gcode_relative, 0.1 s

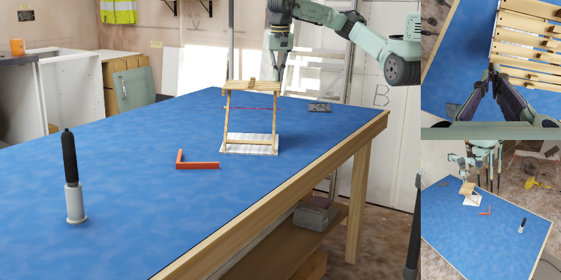R 624 108 227, 1 -1 -100, 80 61 0, 5. Base. Camera -122 1554 529, 56 -77 -32, -81 -58 -1

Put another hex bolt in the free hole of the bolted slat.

G91 G1 X-0.9 Y-0.1 Z-0.5 A-0.1 B0.1 C-6.4 S0.1
